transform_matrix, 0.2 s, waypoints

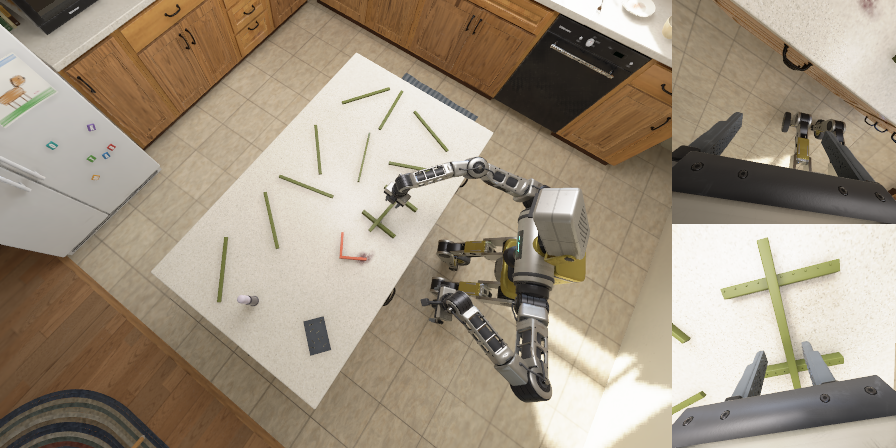R 599 -126 117, 0 0 -100, -91 41 0, 49. L 362 302 245, 0 0 -100, 0 -100 0, 110. Base. Camera 765 445 1364, 5 -30 -95, -96 -28 4
right matrix: -0.414 -0.910 -0.002 0.599 -0.910 0.414 0.000 -0.126 0.001 0.001 -1.000 0.117; gripper: 0.049
left matrix: 1.000 0.004 -0.003 0.362 0.004 -1.000 -0.002 0.302 -0.003 0.002 -1.000 0.245; gripper: 0.110
base: 0.000 0.000 0.000

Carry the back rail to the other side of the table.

right matrix: -0.414 -0.910 -0.002 0.599 -0.910 0.414 0.000 -0.126 0.001 0.001 -1.000 0.098; gripper: 0.040
